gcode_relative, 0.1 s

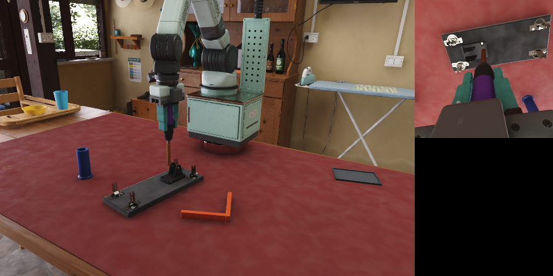R 427 30 974, 0 0 -100, 99 -16 0, 30. Camera 1125 572 1240, -82 -47 -33, -51 86 2

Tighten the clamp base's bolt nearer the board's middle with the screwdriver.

G91 G1 X-1.4 Y1.4 Z-5.2 A0.0 B0.0 C0.0 S0.4
